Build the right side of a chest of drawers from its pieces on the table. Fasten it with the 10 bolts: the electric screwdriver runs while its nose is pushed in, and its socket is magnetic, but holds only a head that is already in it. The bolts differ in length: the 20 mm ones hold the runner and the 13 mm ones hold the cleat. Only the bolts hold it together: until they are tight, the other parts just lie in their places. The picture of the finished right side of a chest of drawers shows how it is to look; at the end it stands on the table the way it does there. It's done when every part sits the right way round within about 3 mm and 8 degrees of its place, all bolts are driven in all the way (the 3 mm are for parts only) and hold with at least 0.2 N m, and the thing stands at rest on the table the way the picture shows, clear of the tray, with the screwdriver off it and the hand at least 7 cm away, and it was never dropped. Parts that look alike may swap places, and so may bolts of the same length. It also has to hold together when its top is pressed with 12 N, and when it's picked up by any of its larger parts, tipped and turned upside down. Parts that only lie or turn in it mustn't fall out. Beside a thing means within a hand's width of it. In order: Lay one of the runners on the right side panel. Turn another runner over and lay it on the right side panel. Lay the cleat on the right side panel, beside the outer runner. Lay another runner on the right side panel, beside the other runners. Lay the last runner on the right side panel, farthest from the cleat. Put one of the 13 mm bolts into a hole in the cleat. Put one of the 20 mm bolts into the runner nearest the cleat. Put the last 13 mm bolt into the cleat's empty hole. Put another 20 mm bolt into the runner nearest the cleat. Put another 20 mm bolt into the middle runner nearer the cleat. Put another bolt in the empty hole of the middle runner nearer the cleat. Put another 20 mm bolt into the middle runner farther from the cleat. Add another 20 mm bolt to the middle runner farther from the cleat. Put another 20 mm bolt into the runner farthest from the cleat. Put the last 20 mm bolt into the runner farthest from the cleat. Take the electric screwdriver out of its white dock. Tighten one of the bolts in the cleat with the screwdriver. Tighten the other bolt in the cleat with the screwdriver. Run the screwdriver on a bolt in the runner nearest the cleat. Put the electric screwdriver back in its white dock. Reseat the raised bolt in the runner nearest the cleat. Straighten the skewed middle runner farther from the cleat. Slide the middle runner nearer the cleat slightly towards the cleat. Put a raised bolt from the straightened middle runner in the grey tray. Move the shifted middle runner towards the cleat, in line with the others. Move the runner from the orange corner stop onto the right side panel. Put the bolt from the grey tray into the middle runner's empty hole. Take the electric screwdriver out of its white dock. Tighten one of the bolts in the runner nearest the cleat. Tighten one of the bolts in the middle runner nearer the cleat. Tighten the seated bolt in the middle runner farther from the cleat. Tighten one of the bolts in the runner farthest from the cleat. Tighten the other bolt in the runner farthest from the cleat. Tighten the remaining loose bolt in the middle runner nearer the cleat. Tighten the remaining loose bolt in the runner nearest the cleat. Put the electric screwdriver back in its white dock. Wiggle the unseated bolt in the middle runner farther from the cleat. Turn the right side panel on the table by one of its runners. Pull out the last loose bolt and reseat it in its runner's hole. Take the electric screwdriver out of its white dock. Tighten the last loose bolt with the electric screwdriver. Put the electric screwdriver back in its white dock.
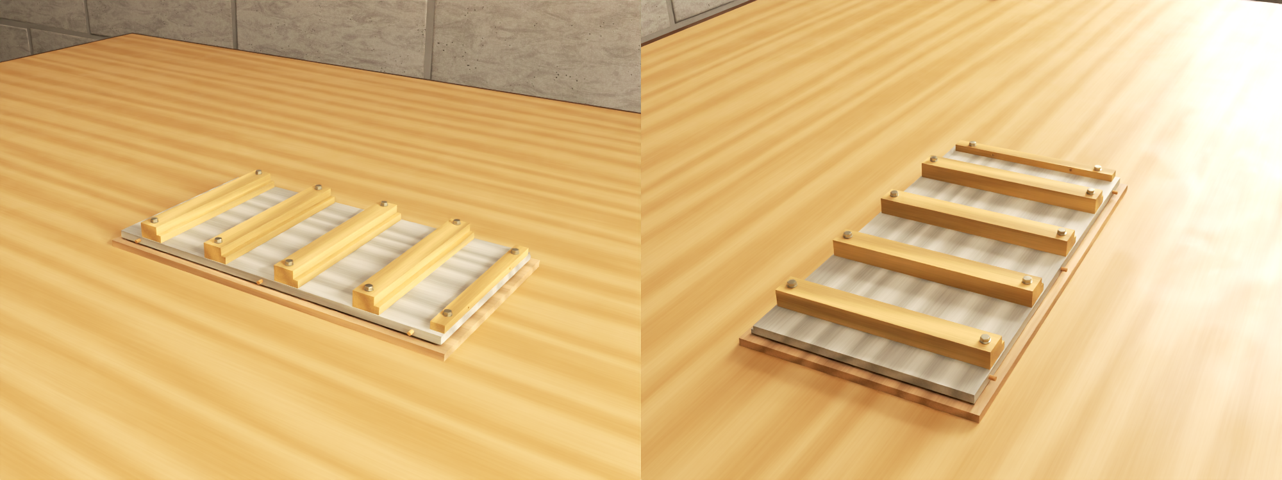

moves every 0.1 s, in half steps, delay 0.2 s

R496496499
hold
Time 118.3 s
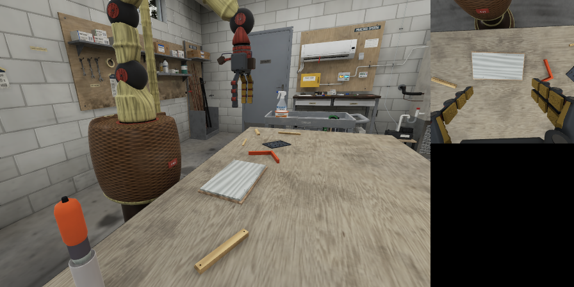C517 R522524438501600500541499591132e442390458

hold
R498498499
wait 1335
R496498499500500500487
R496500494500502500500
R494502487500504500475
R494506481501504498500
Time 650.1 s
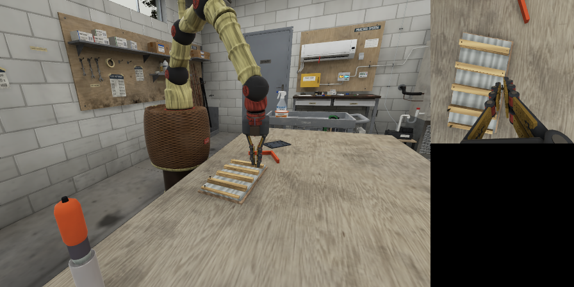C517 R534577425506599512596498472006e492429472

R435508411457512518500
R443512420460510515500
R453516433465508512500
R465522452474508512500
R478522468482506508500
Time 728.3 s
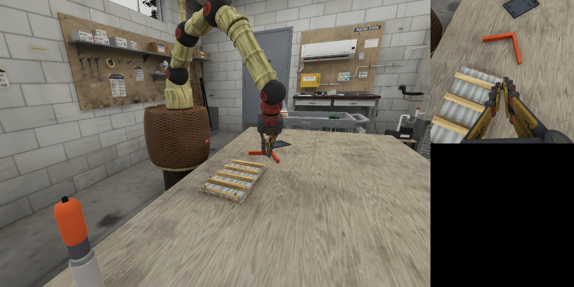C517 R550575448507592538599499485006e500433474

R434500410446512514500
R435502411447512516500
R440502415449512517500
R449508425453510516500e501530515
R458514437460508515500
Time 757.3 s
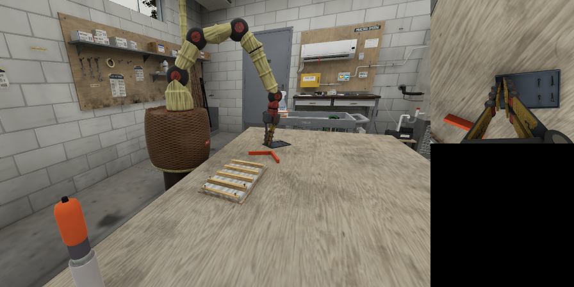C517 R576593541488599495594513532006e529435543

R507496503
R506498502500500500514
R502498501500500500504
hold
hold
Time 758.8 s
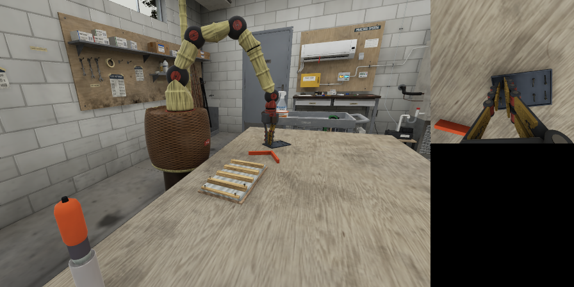C517 R578593542501600500595499532011e526432541

R498496499
hold
hold
hold
hold
hold
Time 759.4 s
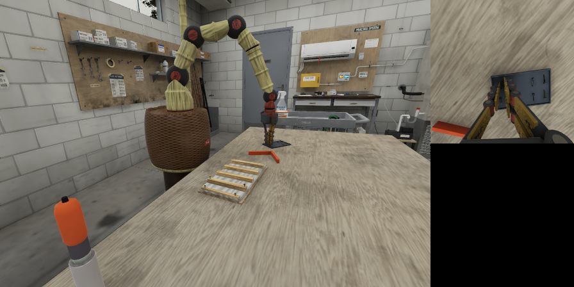C517 R578593542501600500595499532011e526432541

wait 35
R498498499500502500500
R498500499500506500500
R500500500500508500500
R500500500500506500500
R500500500500504500500
hold
hold
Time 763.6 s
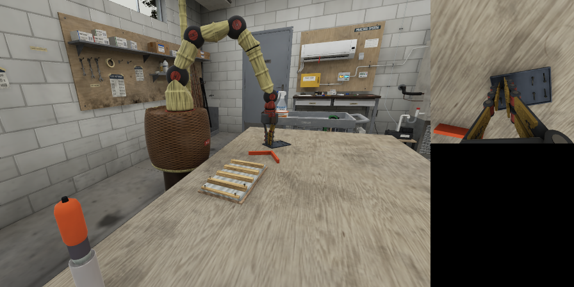C517 R578593542501600500596499528011e526432541

R498500499501500498496
hold
hold
hold
hold
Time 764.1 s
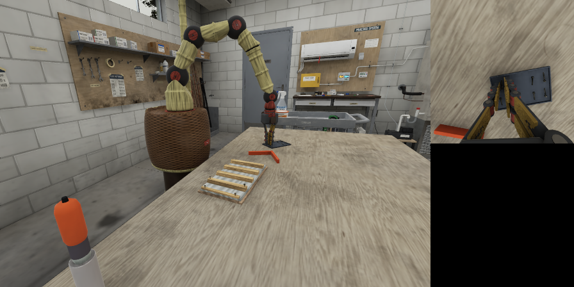C517 R578593542501600500596499527010e526432541

hold
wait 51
R496494499
R497486497
R497472490500502500500
R495462479500504500500
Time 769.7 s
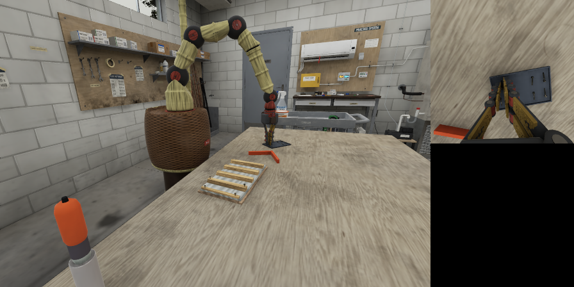C517 R578593542501600500596499527006e526432541

R492458460500506500500
R492456443500510500500
R490460426500514500500
R490466415500516500500
R488478408499516502500
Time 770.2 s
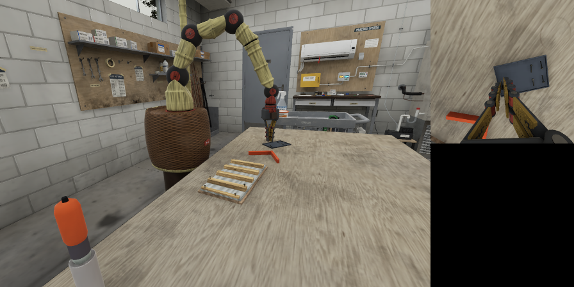C517 R577583532502600500598498521006e520424534

R491486405497516501500
R490496404498516499500
R489500406498518499500
R488506403500518500500
R490512404500516500500
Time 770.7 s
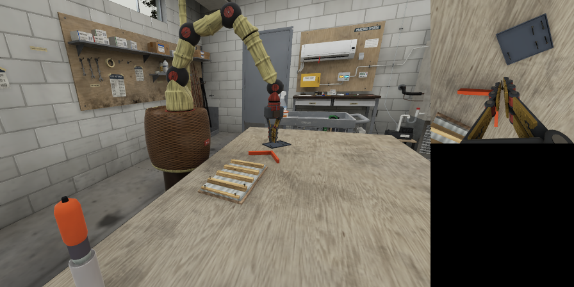C517 R575580507502600500600498506006e517424520

R490520415498514499500
R490522430497512501500
R492524454497508501500
R495522474498506499500
R495518490
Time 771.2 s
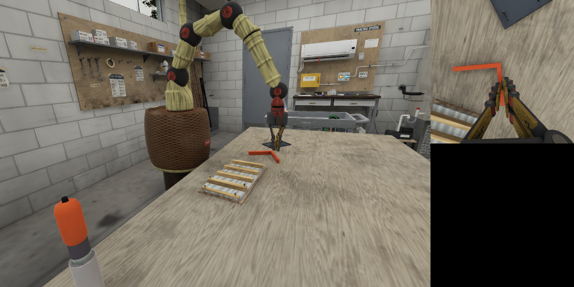C517 R573584487501600500600499493006e518428509

R495512496
R496508500
R497504501500500500506
hold
hold
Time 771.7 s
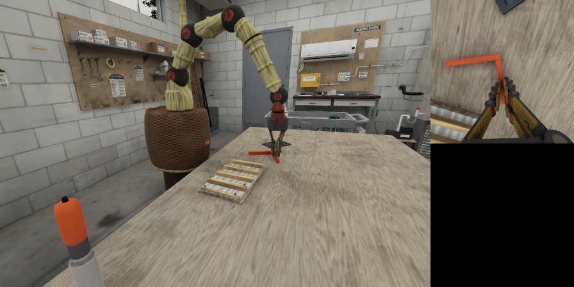C517 R572589483501600499600499491006e519432507

hold
hold
hold
R496500500
R496498500
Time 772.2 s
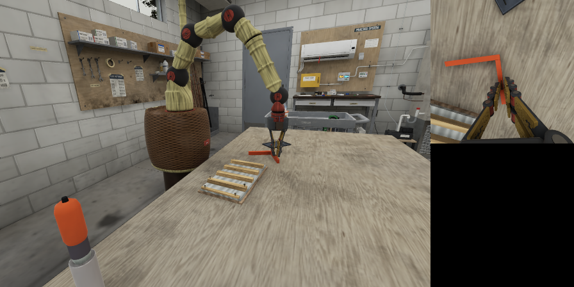C517 R572589483501600499600499491012e519432507

R496494500504498500500
R496488499513496499500
R497482497524496498500
R498482493539494498500
R501486492553492497500
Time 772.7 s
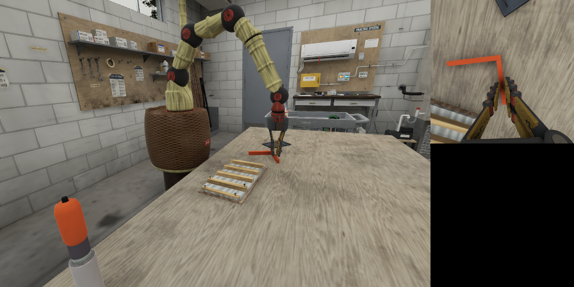C517 R572588483501600503600499492013e519432505

R504490489562492496500
R502492490566494495500
R502496490568498496500
R500498489568500496500
R499500491561500498500
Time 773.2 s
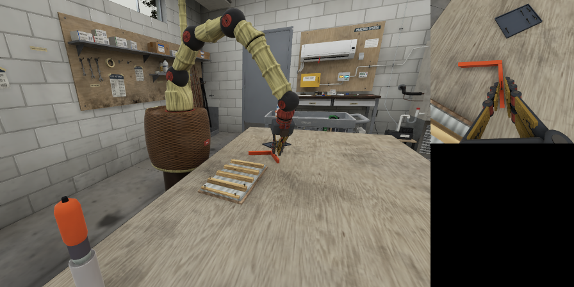C517 R573586481502588548600499498013e518443487

R498500493550500498500
R498498499537500497500
R497498501524500498500
hold
R497496501504502500500
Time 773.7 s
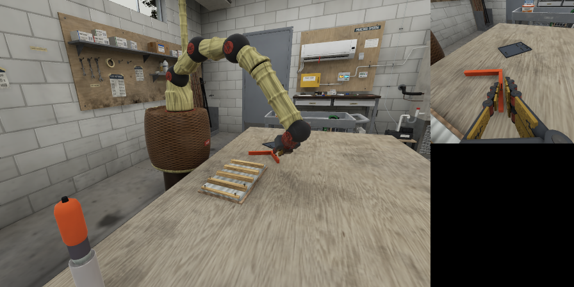C517 R573586479502555583600498498013e520471469

hold
hold
hold
hold
hold
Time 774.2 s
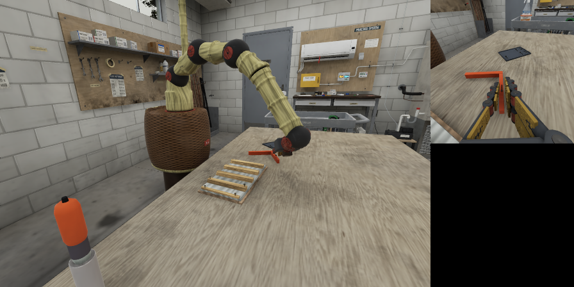C517 R572586478503550586600498498013e519474468

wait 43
R499496504
R498498506
R498500506
R498506506
R499510504
R499510504500502500500
R499508502
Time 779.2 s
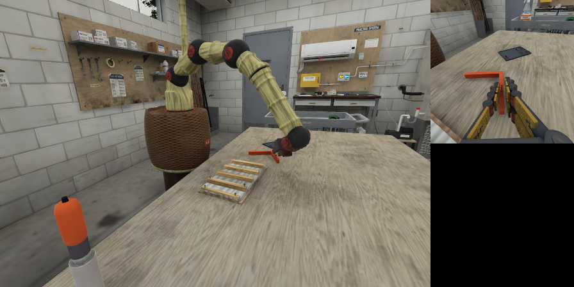C517 R572587479503550586600498498013e520475468

hold
R497500503
R497500503498500499494
hold
hold
